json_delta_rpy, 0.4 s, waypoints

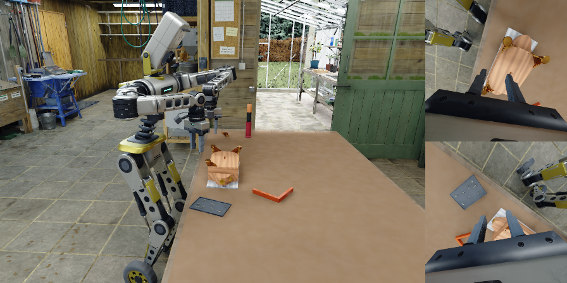R 370 -228 216, 0 0 -100, -90 43 0, 42. L 336 15 215, 1 1 -100, 91 42 1, 42. Base. Camera 850 -1301 646, -34 88 -32, 93 36 0

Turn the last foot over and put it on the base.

{"right": {"position": {"x": 0.0, "y": 0.3, "z": 0.1}}, "left": {"position": {"x": -23.9, "y": 143.3, "z": -33.3}, "rotation": {"roll": -0.1, "pitch": -0.1, "yaw": -9.6}}}
